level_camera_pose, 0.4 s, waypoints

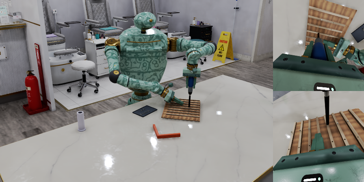R 308 784 1707, 86 48 -20, -22 -1 -98, 0. L 352 639 1656, 0 100 -1, -97 0 23, 34. Base. Camera 816, 0 38 93, 100 0 0
R577696677586548480478499402000 L588660664500600499403500523034 B500500500

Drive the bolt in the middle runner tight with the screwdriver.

R577699677584550480478500403000 L588662664500600500403500523000
